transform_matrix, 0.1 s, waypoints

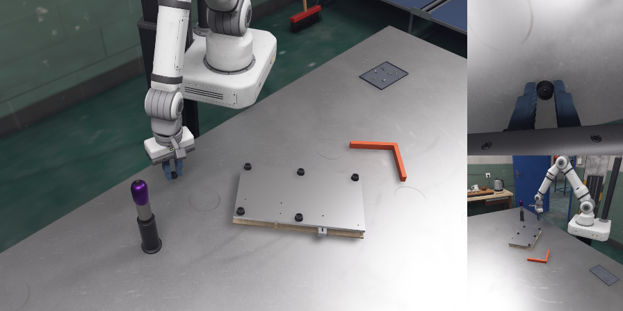R 62 -458 810, 0 0 -100, -67 -74 0, 18. Base. Camera 449 -1152 1651, -22 67 -71, 95 31 0
matrix: 0.742 -0.670 0.002 0.062 -0.670 -0.742 -0.004 -0.458 0.004 0.002 -1.000 0.810; gripper: 0.018
base: 0.000 0.000 0.000

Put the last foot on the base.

matrix: 0.808 -0.589 0.000 0.123 -0.589 -0.808 -0.005 -0.456 0.003 0.003 -1.000 0.847; gripper: 0.014
